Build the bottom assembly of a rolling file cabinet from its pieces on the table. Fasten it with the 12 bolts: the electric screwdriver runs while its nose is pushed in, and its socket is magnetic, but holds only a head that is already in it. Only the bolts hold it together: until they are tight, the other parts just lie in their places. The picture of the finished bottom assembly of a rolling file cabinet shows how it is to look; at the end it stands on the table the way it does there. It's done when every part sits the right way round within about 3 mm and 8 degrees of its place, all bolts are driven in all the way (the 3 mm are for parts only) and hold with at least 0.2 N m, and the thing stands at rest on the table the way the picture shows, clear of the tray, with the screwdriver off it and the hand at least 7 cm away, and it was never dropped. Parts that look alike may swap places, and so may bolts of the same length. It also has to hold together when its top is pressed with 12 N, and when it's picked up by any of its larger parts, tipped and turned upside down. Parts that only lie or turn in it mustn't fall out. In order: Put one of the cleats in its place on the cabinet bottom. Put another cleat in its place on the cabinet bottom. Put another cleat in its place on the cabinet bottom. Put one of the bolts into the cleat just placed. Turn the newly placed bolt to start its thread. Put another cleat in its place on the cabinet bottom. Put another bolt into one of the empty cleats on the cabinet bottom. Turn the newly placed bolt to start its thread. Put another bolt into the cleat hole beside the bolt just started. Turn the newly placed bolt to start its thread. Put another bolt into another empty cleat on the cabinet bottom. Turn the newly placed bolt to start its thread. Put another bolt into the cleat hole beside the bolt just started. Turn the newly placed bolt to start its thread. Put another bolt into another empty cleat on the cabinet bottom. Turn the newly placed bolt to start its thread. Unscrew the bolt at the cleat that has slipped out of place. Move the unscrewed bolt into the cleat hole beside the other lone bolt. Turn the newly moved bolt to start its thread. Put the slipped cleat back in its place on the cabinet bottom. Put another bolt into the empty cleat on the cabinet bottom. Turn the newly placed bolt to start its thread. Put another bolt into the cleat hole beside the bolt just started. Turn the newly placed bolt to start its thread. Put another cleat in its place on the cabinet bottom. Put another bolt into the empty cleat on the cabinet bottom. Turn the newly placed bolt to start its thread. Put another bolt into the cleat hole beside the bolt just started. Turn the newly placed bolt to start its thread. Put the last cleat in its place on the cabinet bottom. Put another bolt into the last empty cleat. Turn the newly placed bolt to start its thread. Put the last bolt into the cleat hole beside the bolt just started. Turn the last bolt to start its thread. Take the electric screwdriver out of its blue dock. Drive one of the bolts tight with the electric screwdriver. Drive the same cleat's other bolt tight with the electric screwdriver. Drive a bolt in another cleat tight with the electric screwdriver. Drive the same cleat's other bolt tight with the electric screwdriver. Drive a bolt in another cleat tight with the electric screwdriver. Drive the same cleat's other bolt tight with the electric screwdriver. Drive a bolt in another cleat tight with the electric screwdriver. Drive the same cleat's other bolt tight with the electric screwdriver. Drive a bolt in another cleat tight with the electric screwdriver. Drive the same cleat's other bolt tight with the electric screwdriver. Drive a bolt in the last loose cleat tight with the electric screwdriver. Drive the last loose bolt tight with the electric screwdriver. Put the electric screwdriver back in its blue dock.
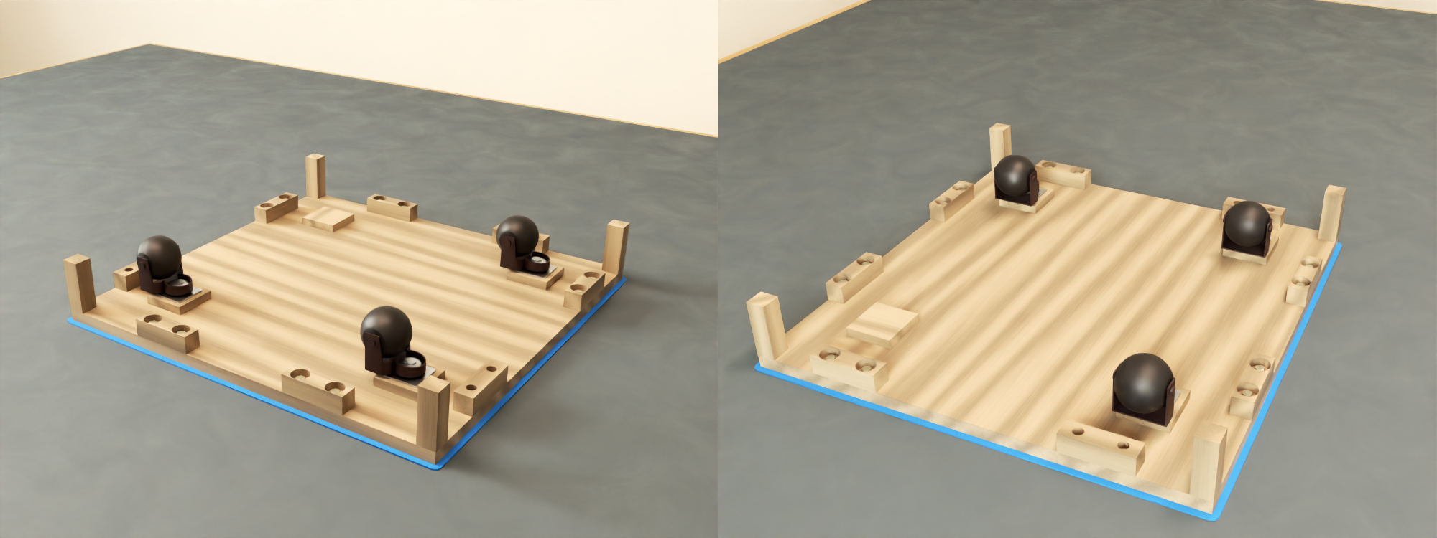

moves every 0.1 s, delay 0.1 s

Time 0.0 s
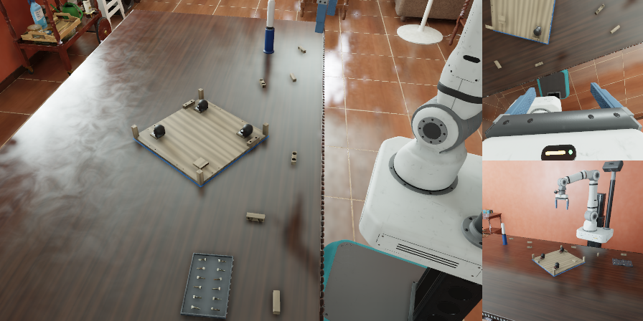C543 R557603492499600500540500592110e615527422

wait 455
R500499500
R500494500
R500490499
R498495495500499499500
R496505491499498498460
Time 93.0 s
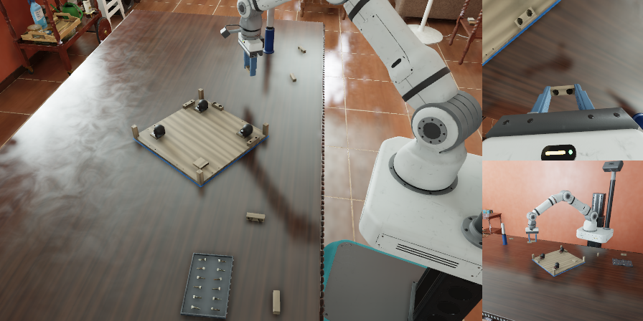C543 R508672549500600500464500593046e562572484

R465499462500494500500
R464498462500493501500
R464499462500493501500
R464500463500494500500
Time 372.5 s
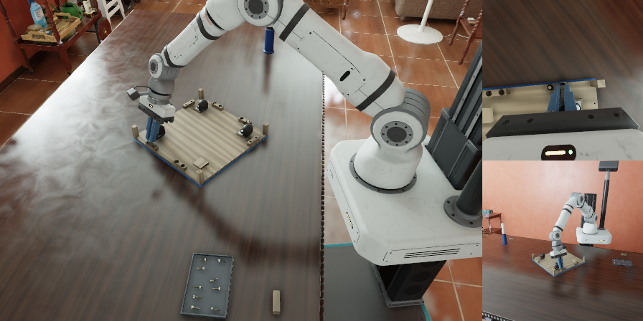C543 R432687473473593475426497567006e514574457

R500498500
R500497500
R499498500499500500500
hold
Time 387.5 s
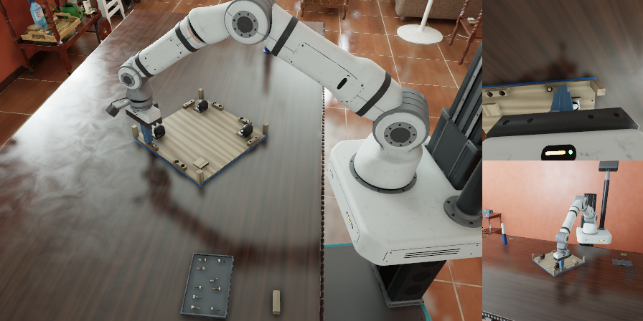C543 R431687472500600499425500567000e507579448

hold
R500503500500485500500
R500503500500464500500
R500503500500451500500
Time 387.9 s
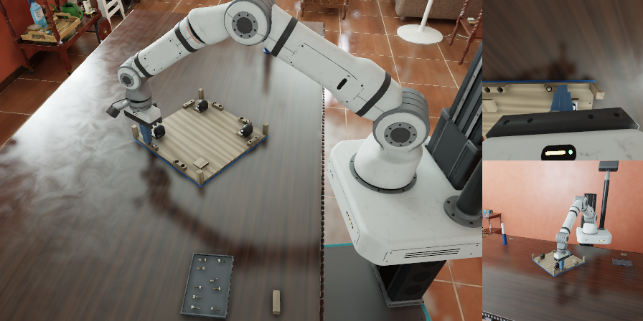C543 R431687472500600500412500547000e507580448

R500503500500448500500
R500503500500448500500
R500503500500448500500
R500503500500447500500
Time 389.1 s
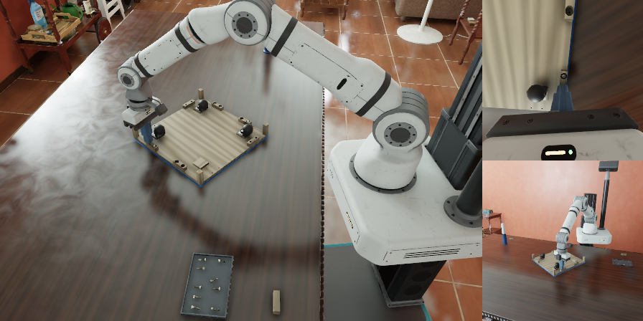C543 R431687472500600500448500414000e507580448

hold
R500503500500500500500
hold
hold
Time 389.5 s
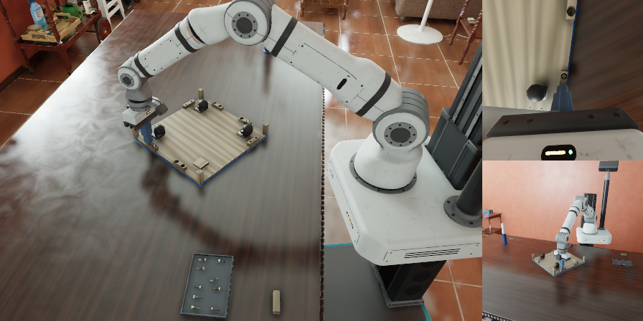C543 R431687472500600500449500414000e507580448

hold
hold
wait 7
R501503500
R502503500500512500500
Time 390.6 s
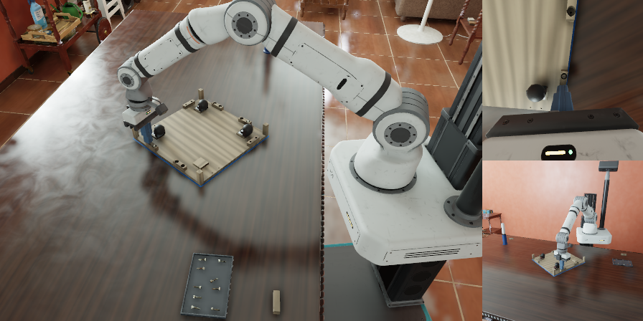C543 R430687472500600500449500414000e507580448

R501503500500532500500
R501503500500547500500
R500503500500552500500
R500503500500553500500
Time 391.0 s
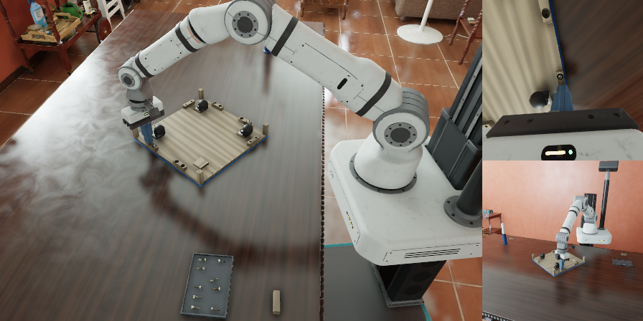C543 R431687472500600500414500448000e507579448

R500503500500554499500
R500503500500554499500
R500502500500553500500
R500502499500553500500
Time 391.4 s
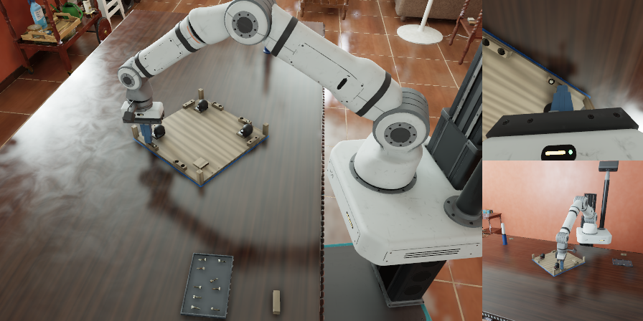C543 R431687472500600500401500514000e507580448

R500503500500553500500
R500503500500553500500
R500503500500553500500
R500503500499554500500
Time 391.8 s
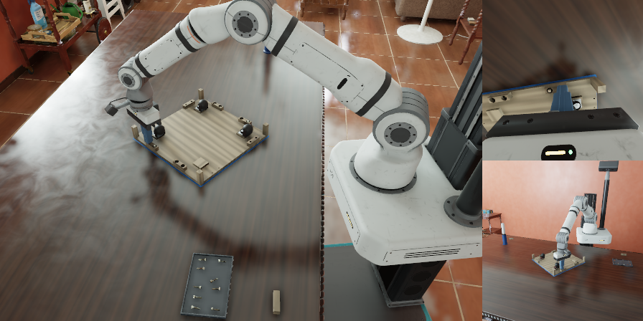C543 R431687472499600500447500585000e507579448

R500503500499554500500
R501503500500553500500
R500503499500553499500
R500503499500553500500
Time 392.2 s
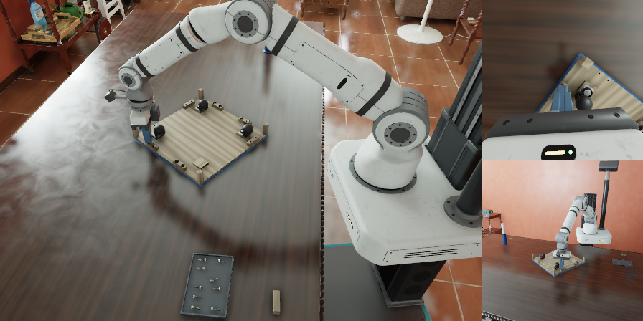C543 R432687472499600500522500598000e507579448

R500503500500553500500
R500503500499553500500
R500503500499553500500
R500502500500554500500
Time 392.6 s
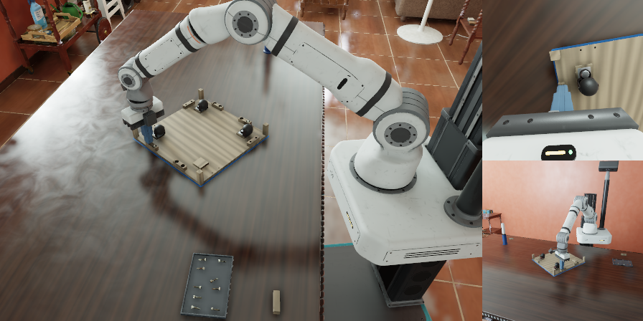C543 R432687471499600500584501554000e507579448

R500502500500554500500
R500502500500553500500
R500502500500553500500
R499502500500553500500
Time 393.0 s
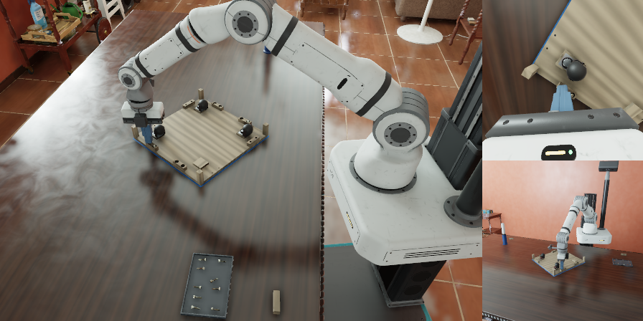C543 R431687471499600500598501480000e507579448

R499502500500553500500
R500502501500553500500
R500502501500554500500
R500502501500554500500
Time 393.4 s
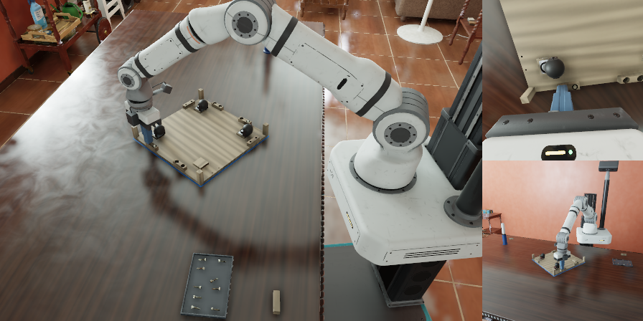C543 R431687471500600500556500417000e507580448

R500502501501553500500
R501502501501541500500
R501502500500521500500
hold
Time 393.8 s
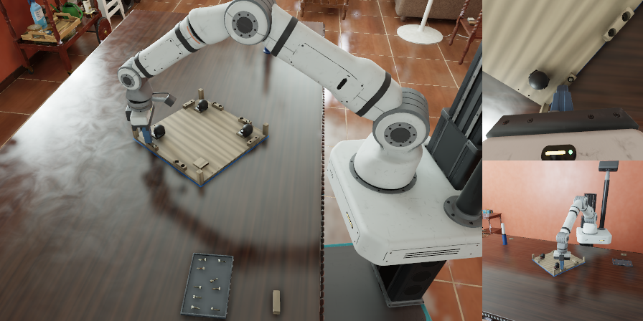C543 R431687472500600501498501400000e507579448

hold
hold
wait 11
R500500501
R500499501500501500514
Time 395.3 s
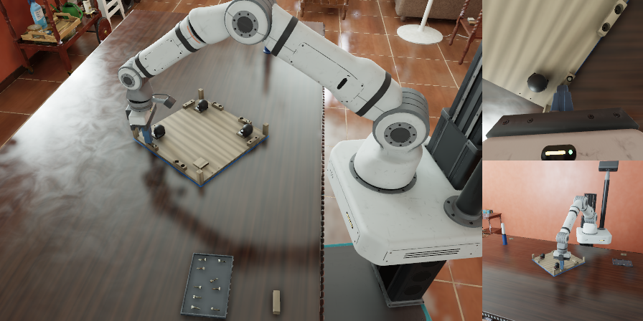C543 R431687472500600500492500400000e507579448

hold
hold
R500499500
hold
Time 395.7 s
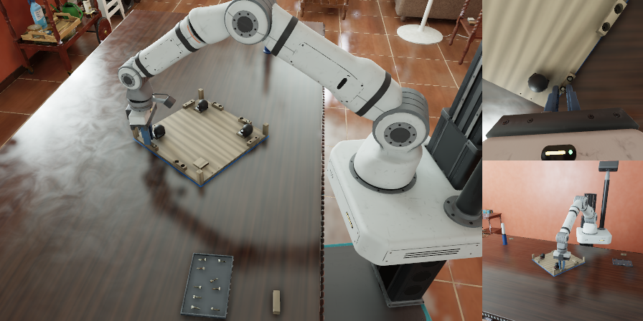C543 R431687472500600500491500400014e507579448

R500501500
R500503500
hold
hold
R501499500500500500495
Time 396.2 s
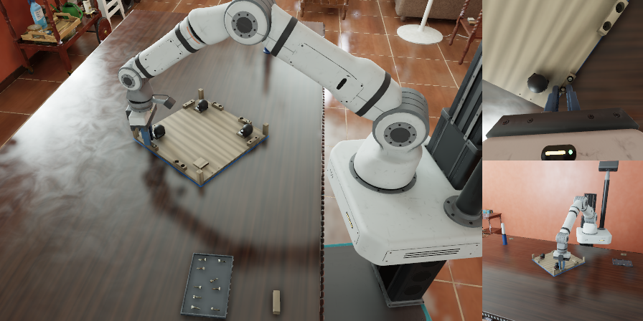C543 R431688472499600500491500400014e507580448

hold
R500500500500500500495
hold
R500500500500500500497
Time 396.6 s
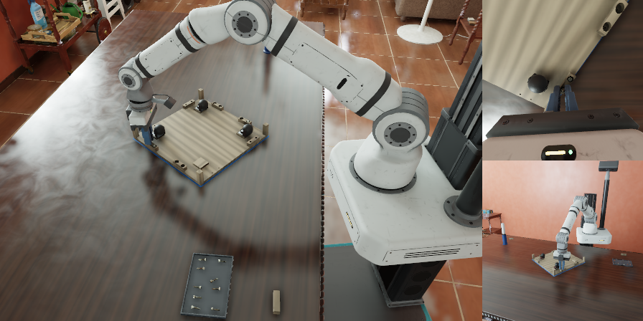C543 R431688472500600500491500400008e507580448

hold
hold
hold
R500500500500500500497
R500500500500500500504
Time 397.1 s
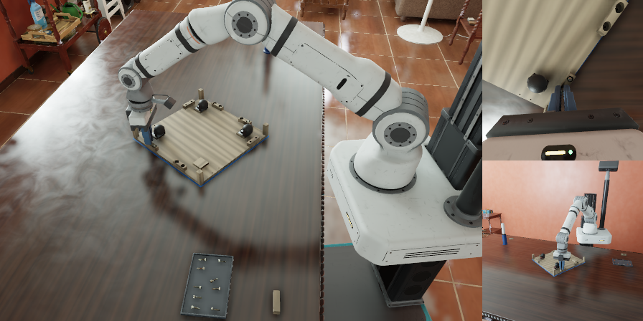C543 R431688472499600500491500400005e507580448

hold
hold
hold
hold
hold
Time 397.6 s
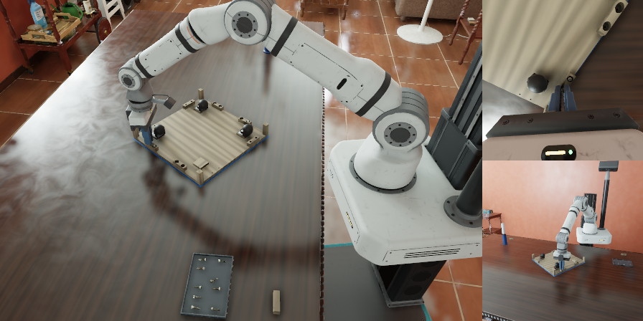C543 R431688472500600500491500400005e507580448

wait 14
R500499500
R500498500
hold
hold
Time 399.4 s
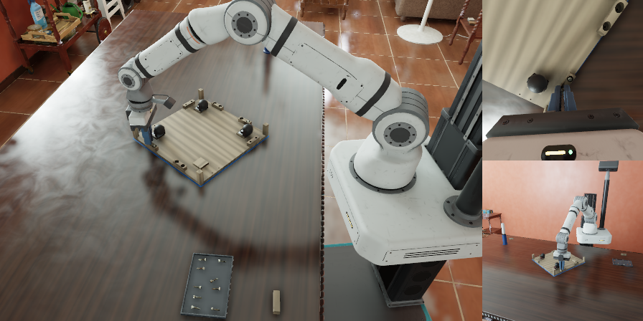C543 R431688472500600500491500400005e507580448

R500499500
hold
hold
hold
hold
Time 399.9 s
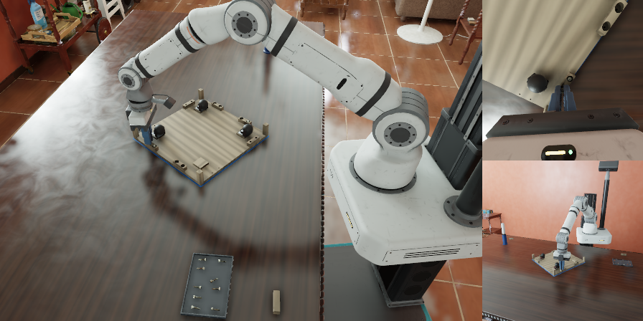C543 R431688472500600500491500400005e507580448

hold
hold
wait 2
R501500500
hold
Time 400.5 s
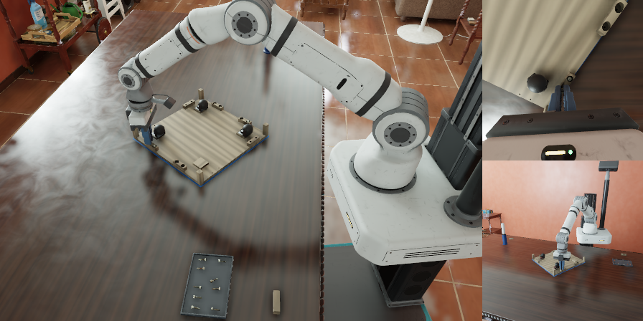C543 R431688472500600500491500400005e507579448

hold
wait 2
R501500500500500499514
R501500500500500499508
hold
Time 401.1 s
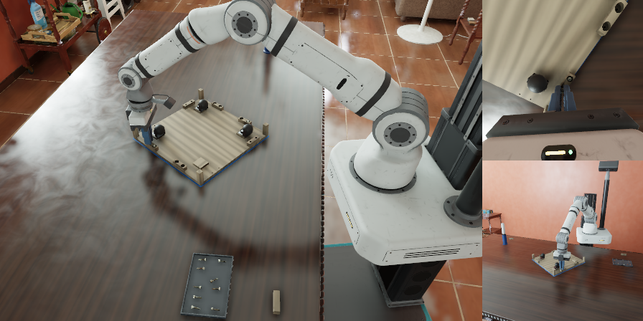C543 R431688472500600500491500400013e507580448

hold
hold
R499499500
R500497500
R500496500
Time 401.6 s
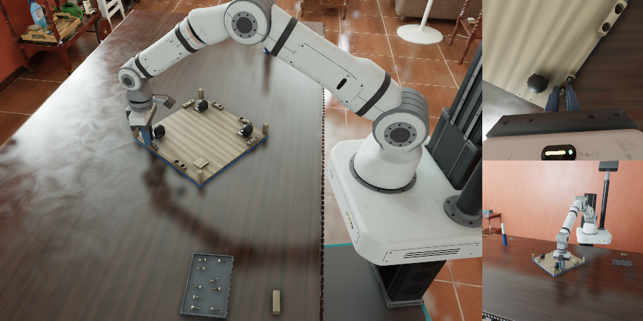C543 R431687472500600500491500400013e507580448

R501494500
R500494500
R500494500500499500500
R500496500500485500500
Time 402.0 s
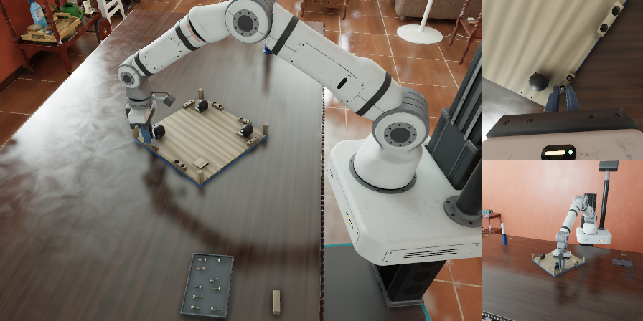C543 R431685472500600500492500400013e507578448

R500498500500466500500
R500500500500454500500
R500500500500450500500
R500500500500450500500
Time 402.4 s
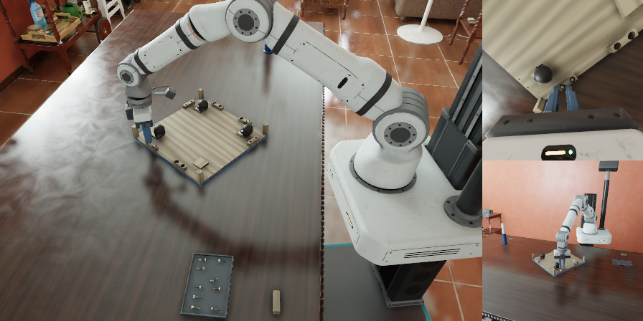C543 R431685472500600500542500409013e507578447

R500500500500451500500
R500500500500465500500
R500500500500484500500
hold
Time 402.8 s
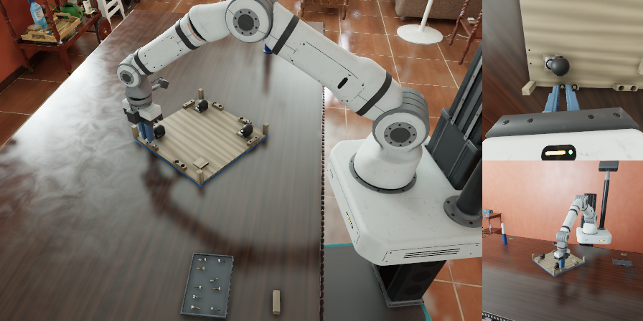C543 R431685471500600501585501447013e507578447

hold
hold
hold
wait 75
R502497497499499501500
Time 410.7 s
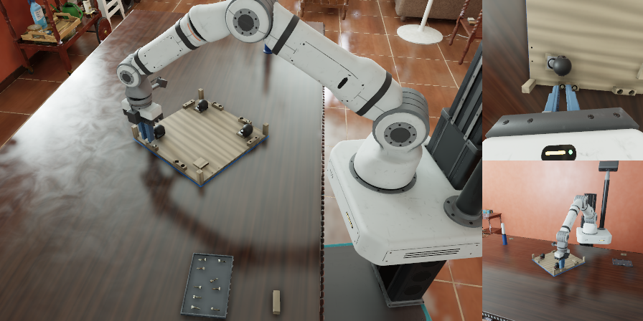C543 R431685471499600501586501448013e507578447

R503495493498497501500
R504495487497494501500
R506497480496492502497
R508497473495489503507
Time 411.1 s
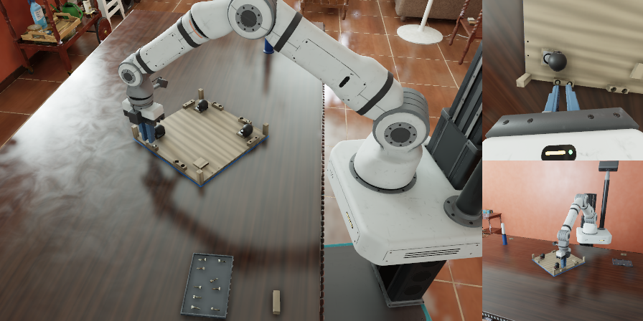C543 R432683467498600497589500454013e509576447

R511497468494487503500
R512498463492485503500
R513500461491483502500
R513501460491483502500
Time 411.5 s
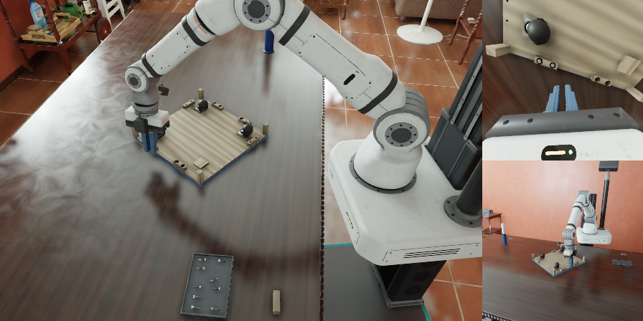C543 R437682453495599487596501472010e512569442

R512501460491483501500
R513500460491483501500
R514500460490483500500
R515499460490483499500
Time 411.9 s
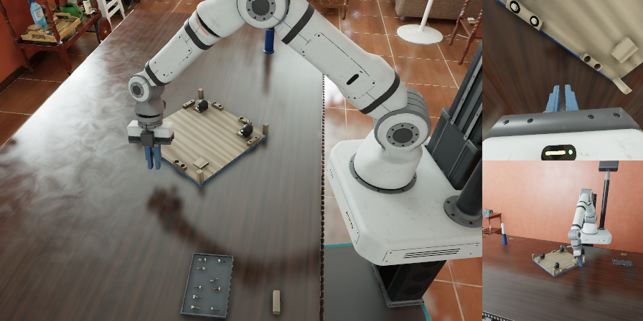C543 R443683433499596472600501501010e513566437

R515499461491484499500
R515499460491484499500
R516499460491483498500
R516500460491483497500
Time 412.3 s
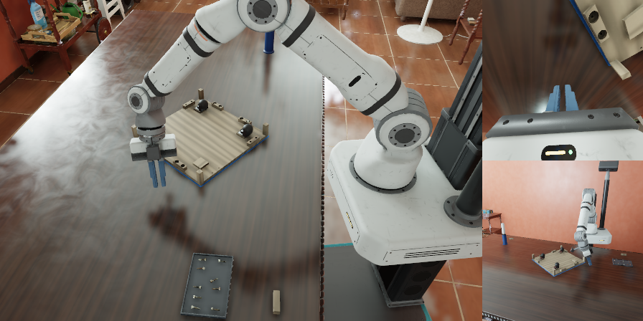C543 R450682416509591460597501525010e512566431

R517500460491483497500
R517500460491483496500
R517500461491483496500
R517500462492483495500
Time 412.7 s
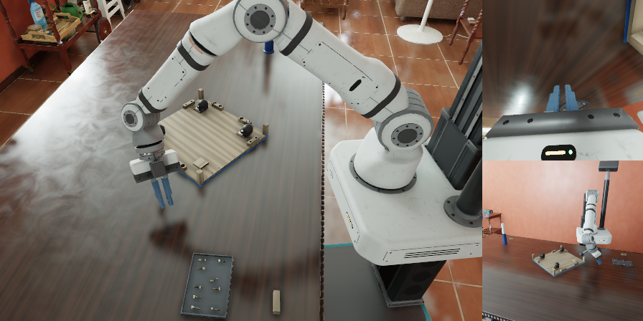C543 R456683401523586454589501546010e510568426

R518499462492484495500
R518499462493484494500
R517500462493483494500
R517500463493483494500
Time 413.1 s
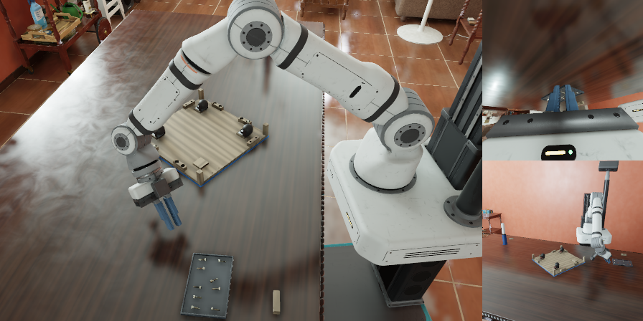C543 R465682383543577454573501569010e507573415

R516499463493483493500
R516499463494483493500
R516500463495484492500
R516500463495484492500
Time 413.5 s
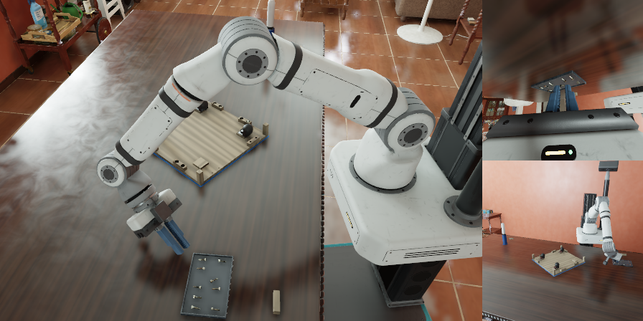C543 R472682367562568461553501585010e504581404

R515500464496483492500
R515501465496484492500
R515501467497485492500
R513502471497487493500
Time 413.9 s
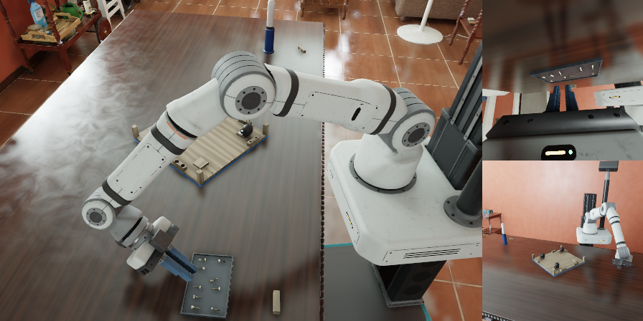C543 R479682352577558474531500595010e502592391

R511503475498489494500
R509505480499491495500
R508506484499492496500
R505507491499495497500
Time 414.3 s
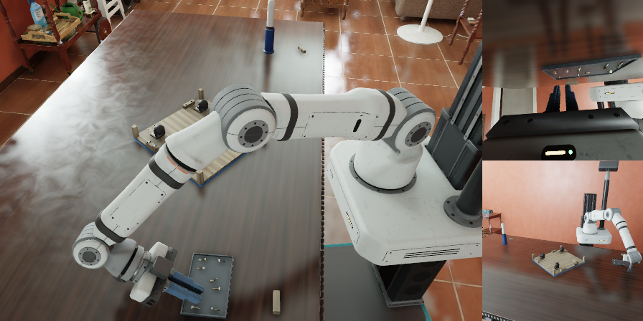C543 R482684344584552484518500598010e502599384

R502508497
R500505500
hold
hold
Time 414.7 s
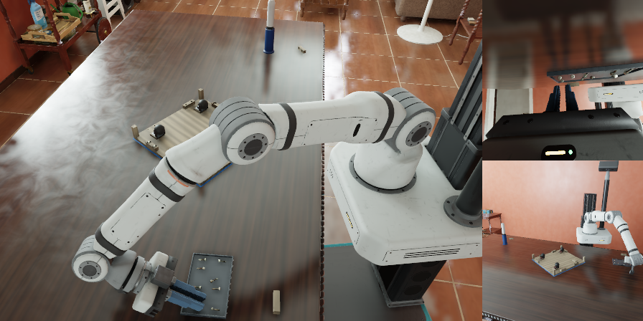C543 R483686342585550486516501599010e502604381

hold
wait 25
R502500499
R504501499500501500500
R506501499500502500500
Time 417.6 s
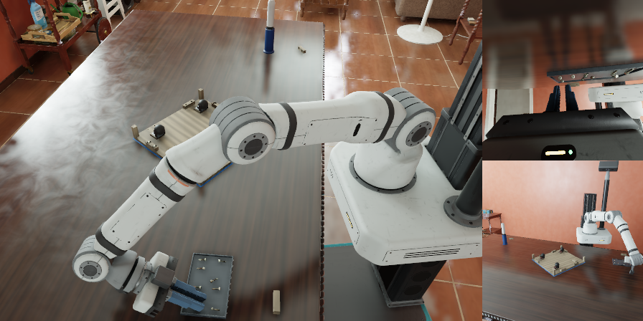C543 R484687342585550486516501599010e502603381

R506501499500503500500
R505500499500503500500
R505500500500502500500
R505501500500502500500
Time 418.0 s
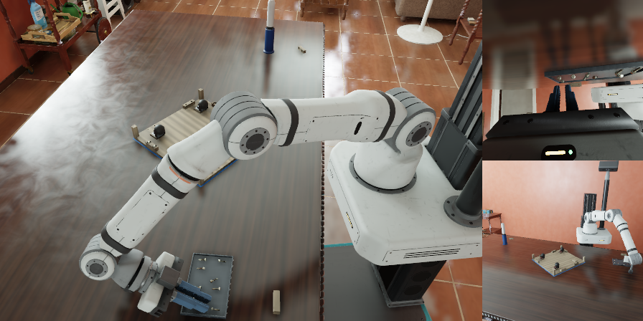C543 R486687342585550482520501598010e503601382

R505501499500502500500
R505502499500502500500
R504502499
R504503500500501500500
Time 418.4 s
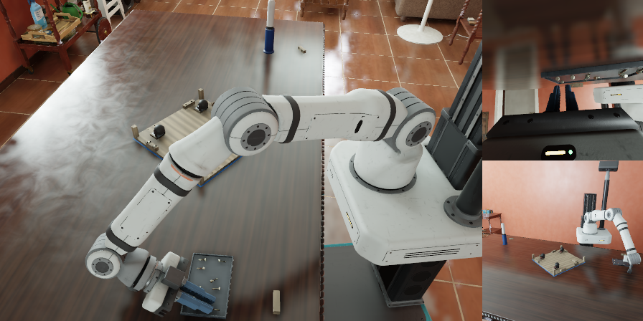C543 R488688341584550480522501597010e503599382

R503503500
R502502502
R501500503
R500499503
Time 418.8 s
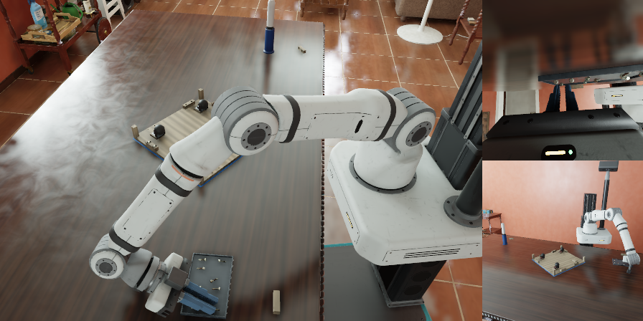C543 R489689342584550480523501597010e503599382

hold
R501501500
R501501500
R501501500
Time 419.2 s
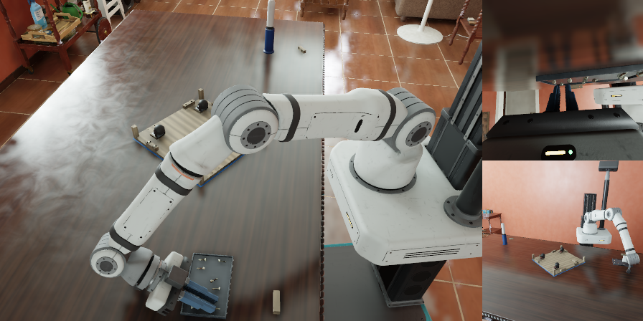C543 R489689342584550480523501597010e503598382

R500501500
R500502500
hold
R500501500
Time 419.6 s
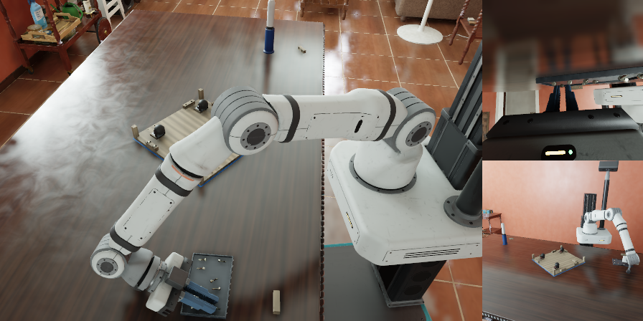C543 R489690342584550480523501597010e503599382

R500501500
R500502500
hold
R500500500
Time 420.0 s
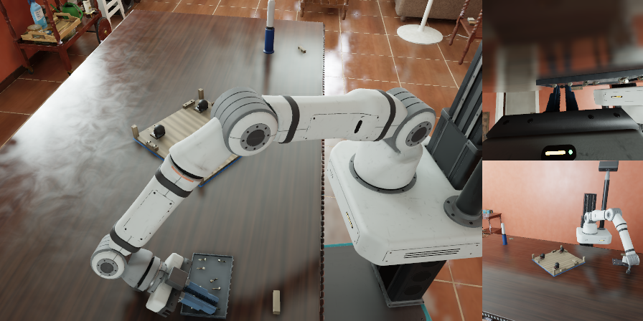C543 R489690342584550480523501597010e503599382

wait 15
R500500500500500500497
hold
R500500500500500500497
R501500500500500500497
R501500500500500500497
hold
